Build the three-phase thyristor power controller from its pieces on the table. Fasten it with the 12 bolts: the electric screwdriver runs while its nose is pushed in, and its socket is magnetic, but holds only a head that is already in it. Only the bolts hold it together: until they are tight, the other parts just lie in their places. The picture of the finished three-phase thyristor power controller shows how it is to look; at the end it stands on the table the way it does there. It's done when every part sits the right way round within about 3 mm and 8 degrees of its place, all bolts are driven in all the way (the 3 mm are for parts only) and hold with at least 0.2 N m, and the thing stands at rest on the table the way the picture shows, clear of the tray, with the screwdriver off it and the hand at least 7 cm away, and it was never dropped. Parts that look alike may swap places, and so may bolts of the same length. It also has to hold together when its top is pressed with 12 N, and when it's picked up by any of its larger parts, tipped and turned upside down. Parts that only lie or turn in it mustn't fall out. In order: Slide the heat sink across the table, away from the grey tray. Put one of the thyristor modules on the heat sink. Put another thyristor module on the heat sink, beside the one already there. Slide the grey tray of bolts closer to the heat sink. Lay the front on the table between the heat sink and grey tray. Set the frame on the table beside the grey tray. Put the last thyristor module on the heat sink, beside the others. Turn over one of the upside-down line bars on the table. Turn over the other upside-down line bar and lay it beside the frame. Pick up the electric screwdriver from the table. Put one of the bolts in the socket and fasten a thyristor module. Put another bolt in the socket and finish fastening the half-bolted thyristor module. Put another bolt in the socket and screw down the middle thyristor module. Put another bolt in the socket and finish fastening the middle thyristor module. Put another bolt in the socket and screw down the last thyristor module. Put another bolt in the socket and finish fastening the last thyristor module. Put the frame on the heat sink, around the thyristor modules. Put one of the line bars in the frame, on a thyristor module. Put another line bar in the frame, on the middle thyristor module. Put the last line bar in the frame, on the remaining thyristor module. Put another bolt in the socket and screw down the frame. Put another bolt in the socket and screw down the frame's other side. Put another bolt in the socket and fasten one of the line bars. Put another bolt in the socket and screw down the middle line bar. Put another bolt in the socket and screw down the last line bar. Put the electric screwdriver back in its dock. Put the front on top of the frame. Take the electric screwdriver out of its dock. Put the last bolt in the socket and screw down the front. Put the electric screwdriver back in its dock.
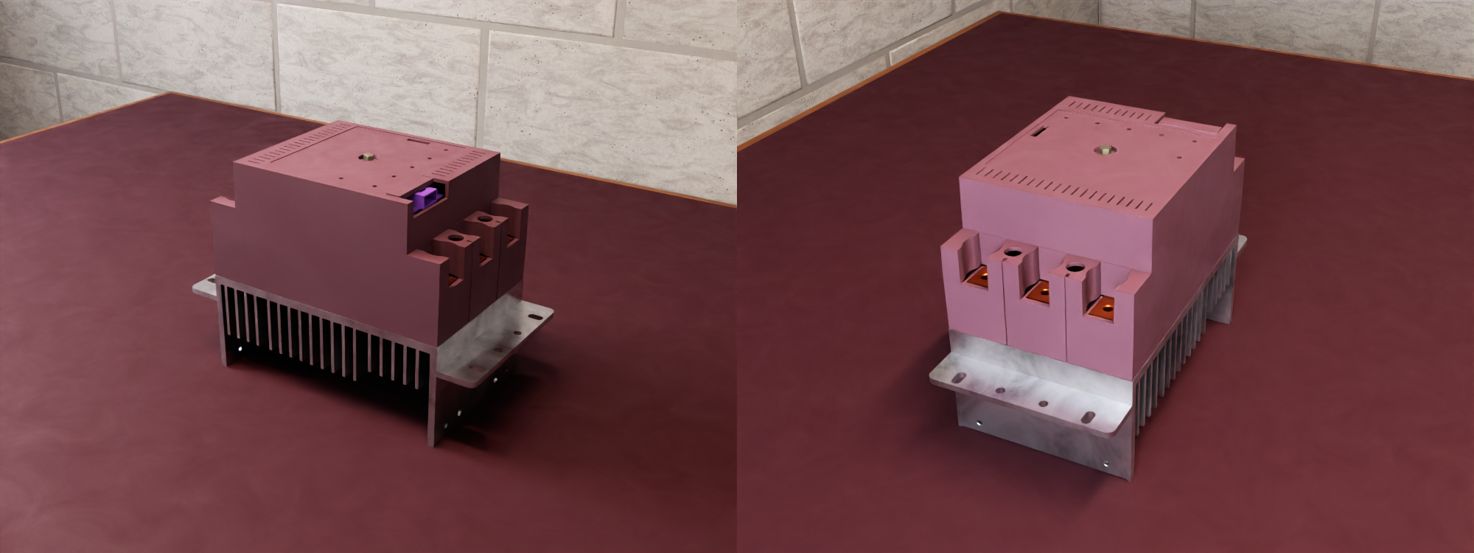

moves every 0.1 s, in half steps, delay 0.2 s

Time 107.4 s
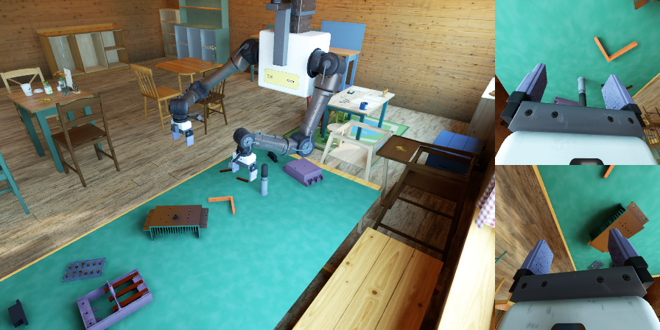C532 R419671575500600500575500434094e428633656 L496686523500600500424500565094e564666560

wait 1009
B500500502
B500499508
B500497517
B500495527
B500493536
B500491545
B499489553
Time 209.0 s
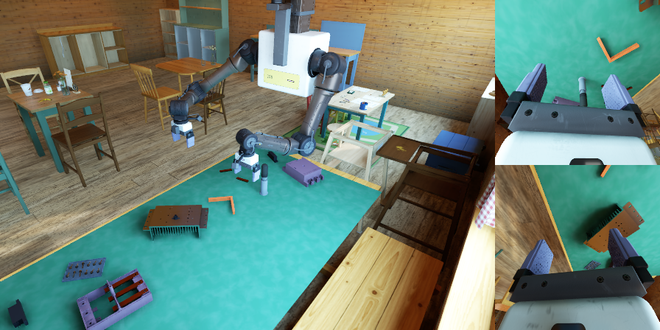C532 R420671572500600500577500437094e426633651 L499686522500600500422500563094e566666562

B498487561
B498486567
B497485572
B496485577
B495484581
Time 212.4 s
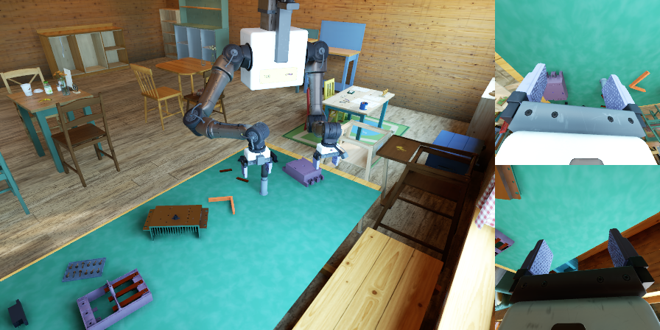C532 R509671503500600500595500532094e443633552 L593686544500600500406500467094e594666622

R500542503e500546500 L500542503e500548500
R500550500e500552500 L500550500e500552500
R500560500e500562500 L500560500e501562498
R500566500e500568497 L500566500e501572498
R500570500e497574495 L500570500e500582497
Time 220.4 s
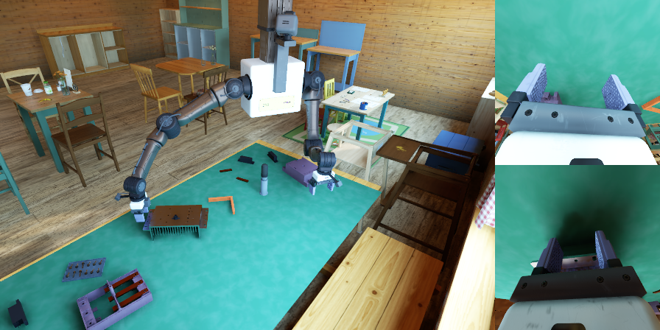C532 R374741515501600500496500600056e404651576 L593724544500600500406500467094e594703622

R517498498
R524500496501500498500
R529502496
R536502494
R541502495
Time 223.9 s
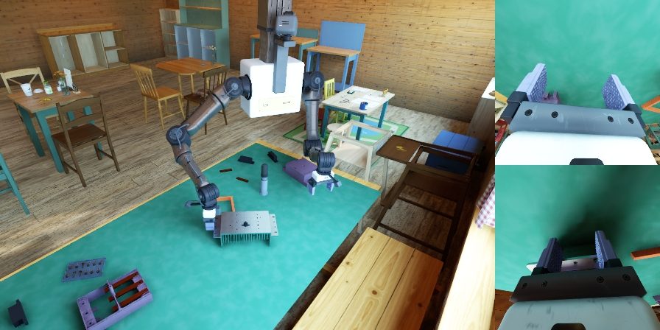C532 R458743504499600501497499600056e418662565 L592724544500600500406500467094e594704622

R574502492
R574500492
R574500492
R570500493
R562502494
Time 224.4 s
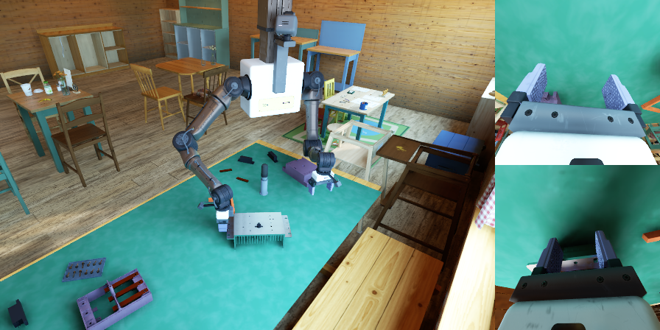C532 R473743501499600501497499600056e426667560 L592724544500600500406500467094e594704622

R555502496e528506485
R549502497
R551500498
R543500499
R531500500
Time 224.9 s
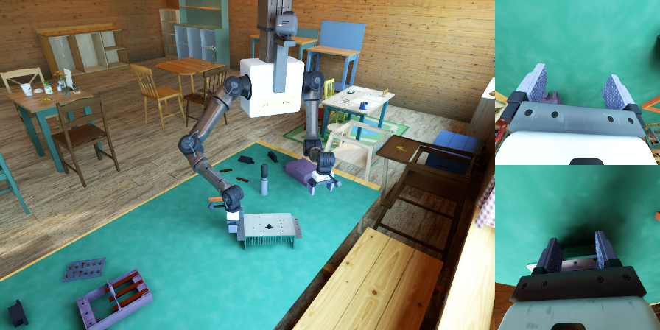C532 R484743500499600501497499600056e433669557 L592724544500600500406500467094e594703622

R511498499
R496492499
R491470498
R490440500
R496430499
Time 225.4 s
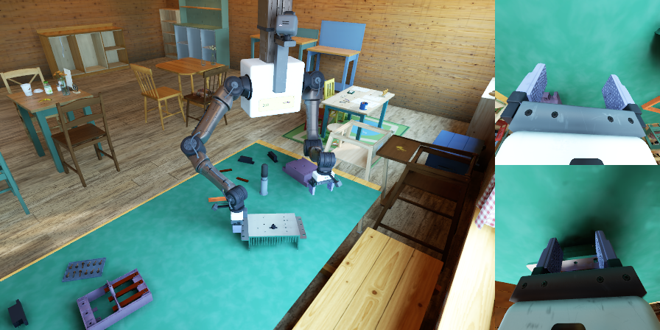C532 R488743500500600501497499600056e435670556 L592724544500600500406500467094e594703622

R500442500
R504464501
hold
hold
hold
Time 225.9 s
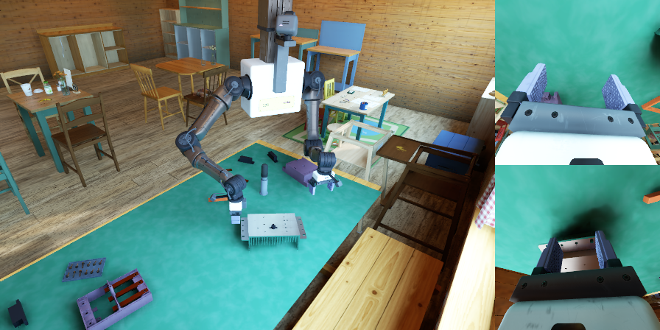C532 R487729500500600500496500600056e430664555 L593724544500600500406500467094e594703622

R500500500
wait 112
R500488500
R498452499
R500430497
R500450497
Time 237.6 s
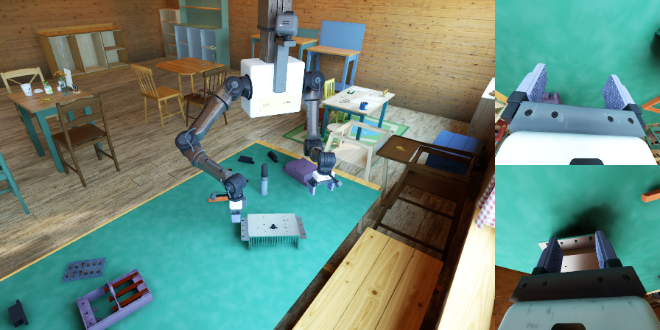C532 R487727500500600500496500600056e429664555 L593724544500600500406500467094e594703622

hold
hold
hold
hold
R498500499 L498500499 B499499502
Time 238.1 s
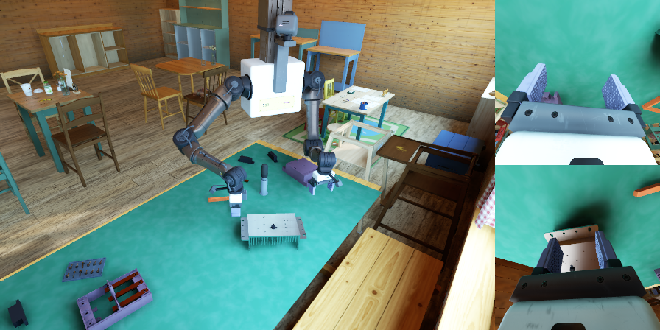C532 R487718500500600500496500600056e427660554 L593724544500600500406500467094e594703622

B495497510
B489494521
B483490532
B477487542
B471485552
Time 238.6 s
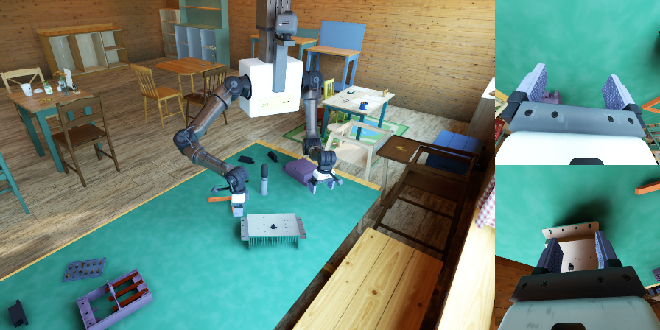C532 R490718500500600500492500600056e428660553 L594723549500600500407500463094e593703625

B466484561
B461484568
B456484574
B452485578
B449487581
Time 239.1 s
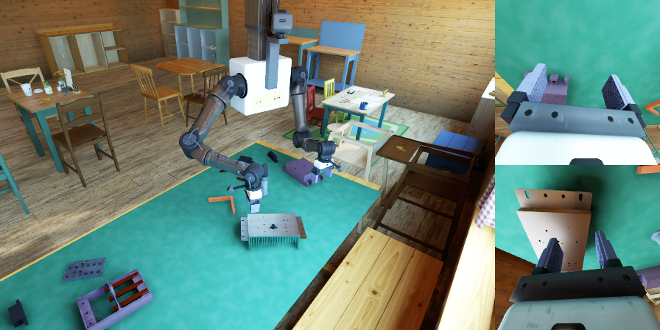C532 R509718507500600501472500596056e436660546 L600723577500600500417500445094e583703649

B447490583
B447494582
B448497580
B452500576
B455502572
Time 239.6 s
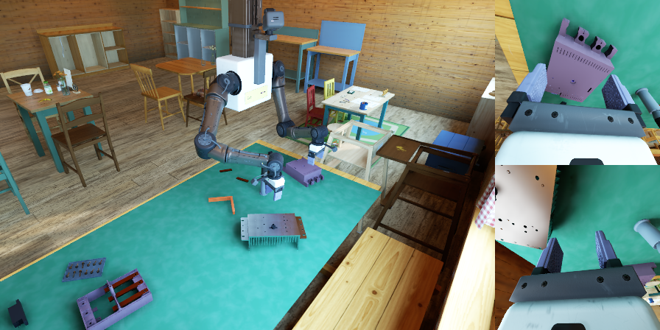C532 R533718531500600501445499583056e452660546 L600724624500600500437500423094e563703687

B459504566
B465506558
B471507549
B477506539
B484505528
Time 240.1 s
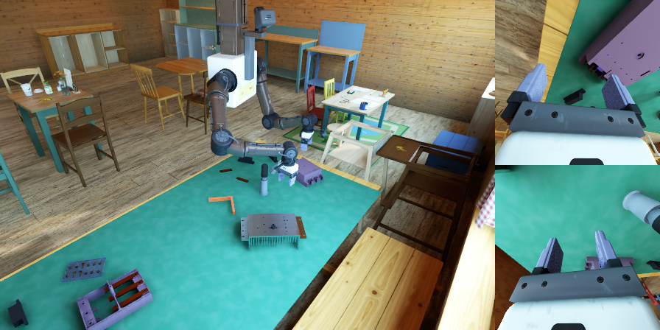C532 R551718559500600501426499568056e469660554 L593724666500600500457500410094e541703719

B491503517
hold
hold
hold
hold
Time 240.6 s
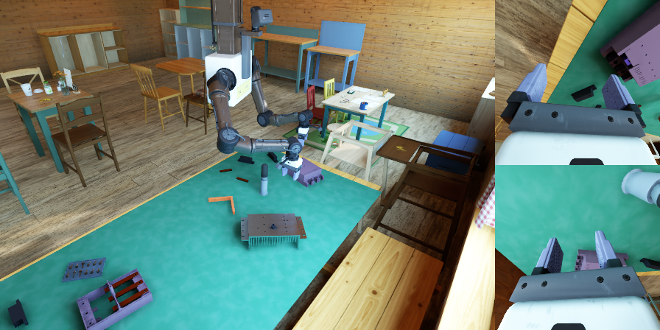C532 R556718569500600500421500562056e476660559 L591724678500600500464500407094e532703730

hold
hold
hold
hold
hold
hold
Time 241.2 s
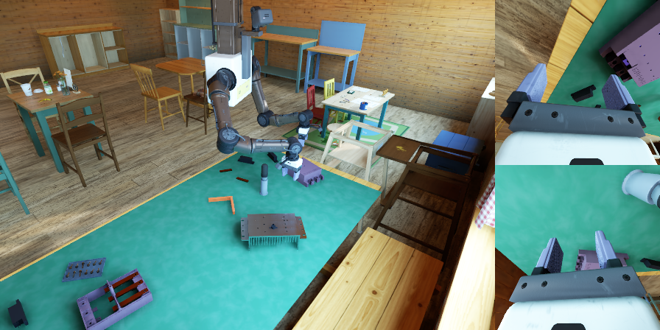C532 R557718568500600500422500562056e476660558 L591724678500600500464500407094e533703729

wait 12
R500502510500494500538 L504498498498500499500
R496506530500480500500 L512492495497502495500
R492510556500462500500 L522486489496504489500
R493514580500448500500 L530480486496504486500
R492516595500438500500 L536478485494504485500
R491516599500434500500 L539480491492504485500
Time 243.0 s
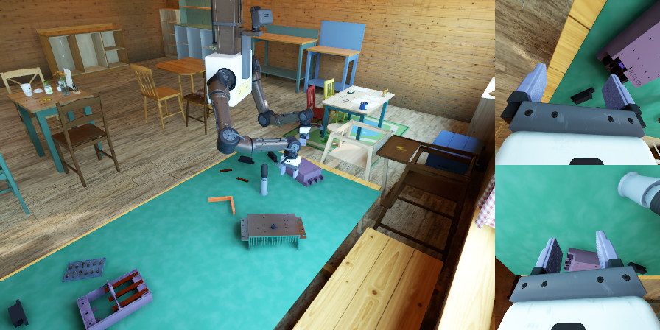C532 R555719576500600500411500546063e476661559 L594722676505600498462500407094e534703729

R489518598500434500500 L537486502493502486500
R488520599500436500500 L533494517495500491500
R488520599502436501500 L528500529495496496500
R487516601502436501500 L520504535499494502500
R485516599500436500500 L515508538499490504500
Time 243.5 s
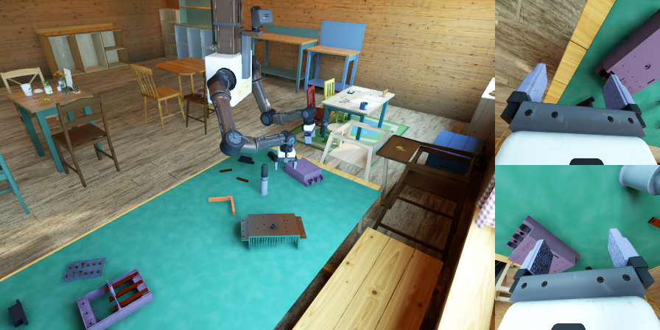C532 R553724599500600500400500494094e481666563 L603718676516598492461499408094e538701731

R486518598500436500500 L512510541501490506500
R486522598500436500500 L510510545502488507500
R488520596500434500500 L511510543503488505500
R487518593502434501500 L511510543503488505500
R487518593502436501500 L508508543502488507500
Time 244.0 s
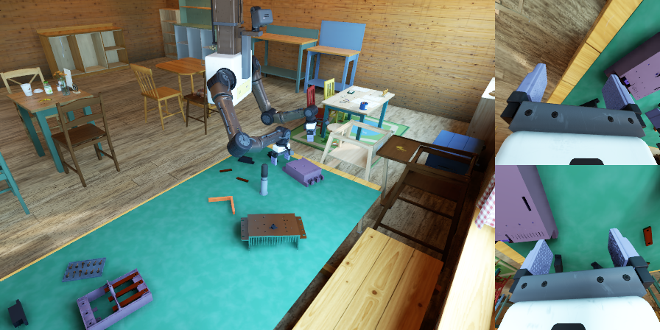C532 R549729625499600499420499440094e490672570 L607720686513599493468497405094e539702735

R488518596500436500500 L507506545502486507500
R488516599501436498500 L507506545502484507500
R489514598500436500500 L505508544502486507500
R489514598500436500500 L504508542502486507500
R489514598502436501500 L503506544504484508500
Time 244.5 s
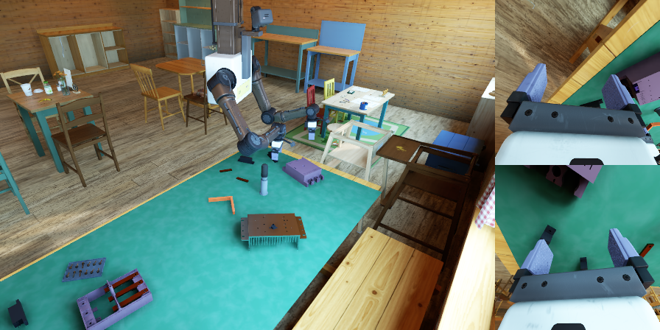C532 R545734653500600500474499403094e502677582 L609722699507600497482498402094e539703740

R486516598502436501500 L503506544504484508500
R487516588500440500500 L504504539503486505500
R490512572500452500500 L503502534502488504500
R493508549500468500500 L502500523500490503500
R496502523
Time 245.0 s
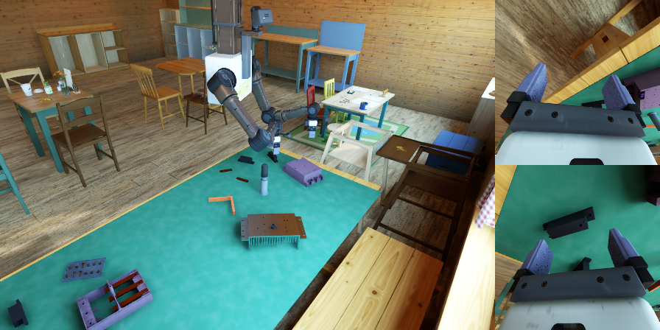C532 R543738676499600499526499403094e516680599 L610724709501600499494500400094e539703743

R499500504
hold
hold
hold
hold
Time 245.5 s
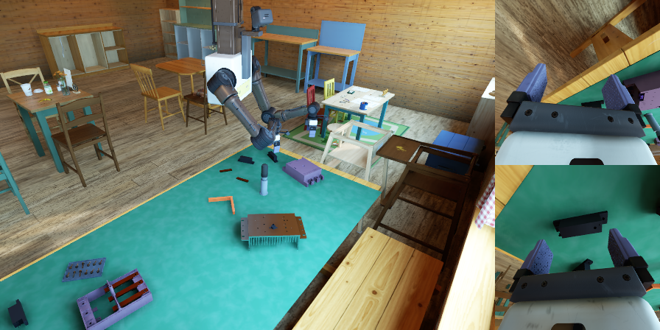C532 R542738682500600499540499408094e520680605 L610724712500600500498500400094e539703744

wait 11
R500502500
R500512500
R500526497502498501500
R498542496
R498552496
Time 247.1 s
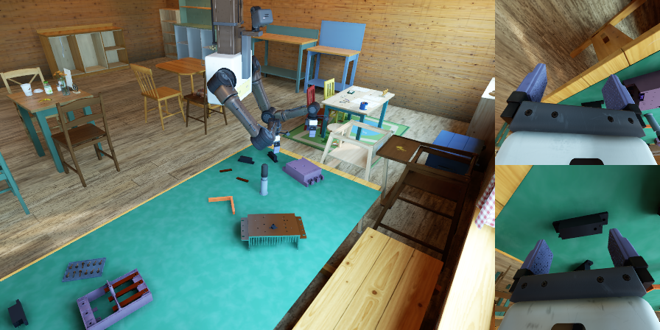C532 R542740682499600499539499408094e519681605 L610724712500600500498500400094e539703744

R500548497
R500536500
R502526501
R503520500
R501512498
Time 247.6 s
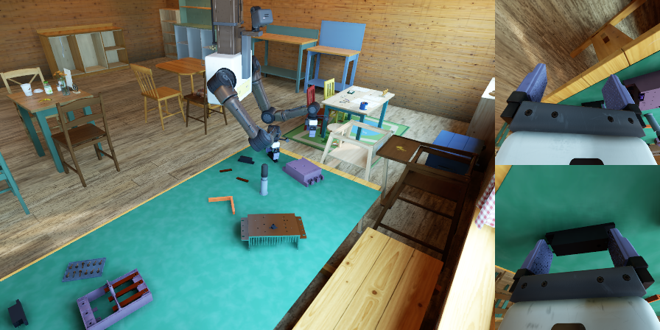C532 R541751681499600500540500408094e517684606 L610724712500600500498500400094e539703744

hold
R500500500
R500500500500500500460
R500500500500500500460
R500500500500500500460
hold
R500500500500500500460
R500500500500500500490
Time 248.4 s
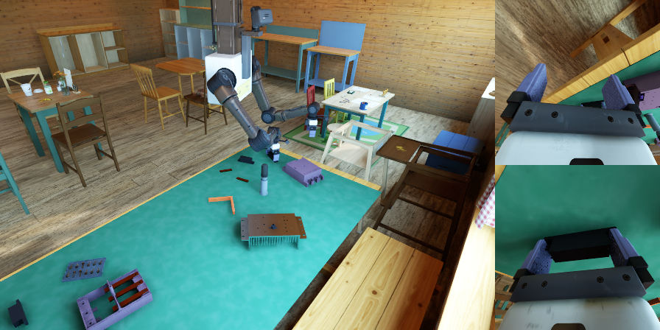C532 R542754681499600500540500408094e516685607 L610724712500600500498500400094e539703744

R500498500500500500490
R500486500500500500490
R501470498
R501452498
R502440501
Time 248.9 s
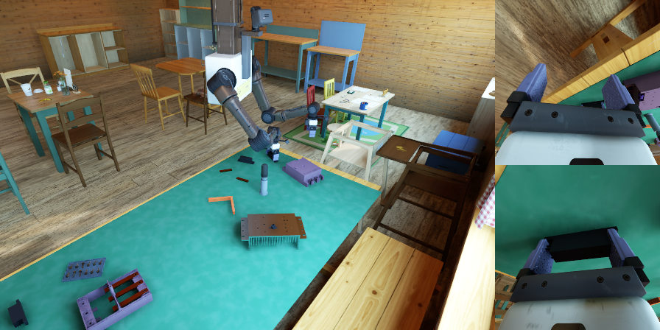C532 R542753681499600500540500408088e517684607 L610724712500600500498500400094e539703744

R500456503
hold
hold
hold
hold
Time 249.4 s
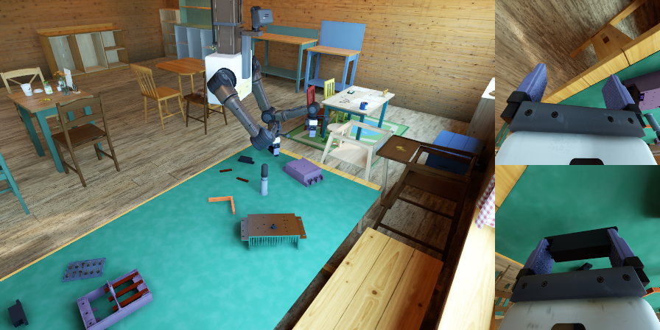C532 R542742681499600500540500408088e519681604 L610724712500600500498500400094e539703744

R500498500
hold
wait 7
R504494493499506502500
R511480478497522503500
R520464457496540505500
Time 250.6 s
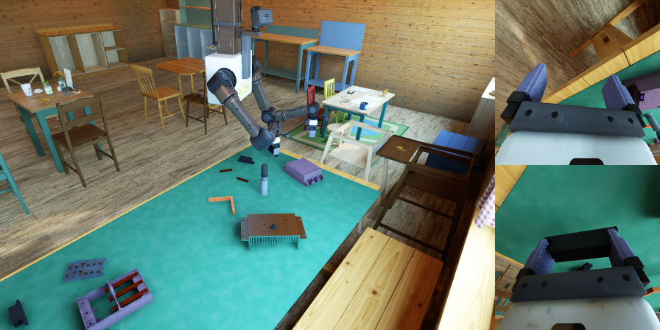C532 R542742681499600500540500408088e519681604 L610724712500600500498500400094e539703744

R529452441493556505500
R531450432493566505500
R529456428493570505500e475494458
R527462424493570505500
R525466422493570505500
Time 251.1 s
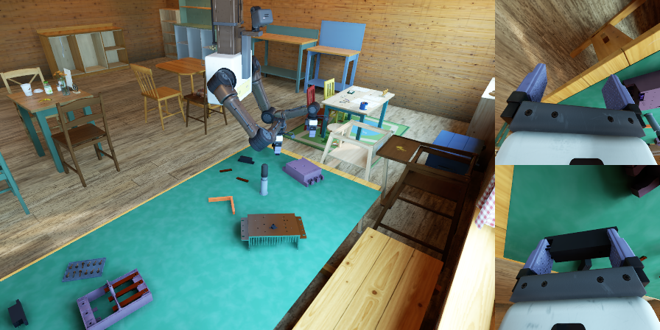C532 R547733670495600497502497400088e517678597 L610724712500600500498500400094e539703744

R525468420492570504500
R522474420492570504500
R519478417492570504500
R515480416492570504500
R516482415490570502500
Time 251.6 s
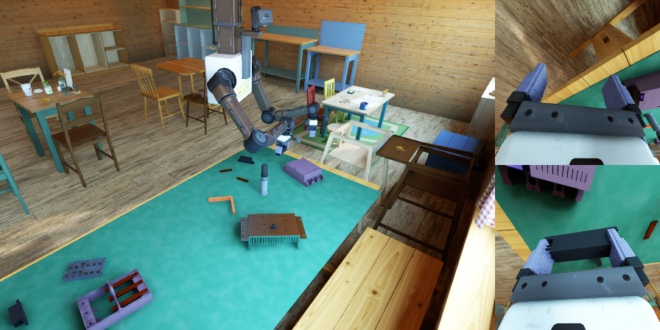C532 R553725652489599496447491416088e509676586 L610724712500600500498500400094e539703744

R515482416490570502500
R512484416490570502500
R509484414490570502500
R506484411489570501500
R507482413490568500500
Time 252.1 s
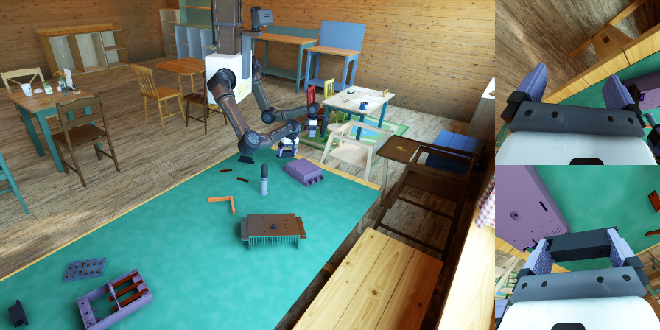C532 R558719628484599497405484472088e501673577 L610724712500600500498500400094e539703744

R506484411490568500500
R503488412490570500500
R500492409489570501500
R497492407489570501500
R493492406490570500500
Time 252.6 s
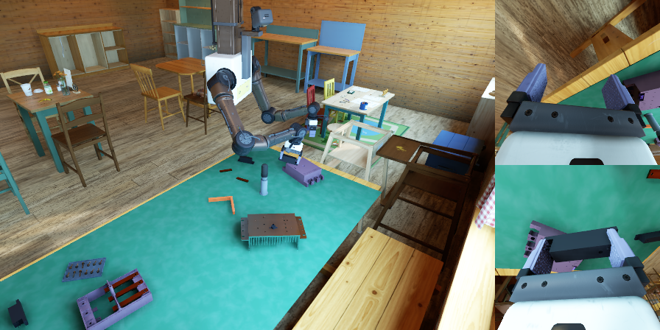C532 R560715604483599499408484535088e493670570 L610724712500600500498500400094e539703744

R490494409490570500500
R486494410490570500500
R483494411490568500500
R480494411490568497500
R477496408490570497500
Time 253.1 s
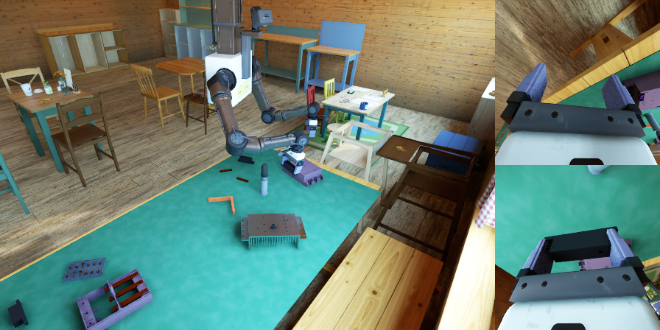C532 R558714580483598502448490585088e485667565 L610724712500600500498500400094e539703744

R476498410491570498500
R476500410491570498500
R475500411491570498500
R473500413490568497500
R472500412490568497500
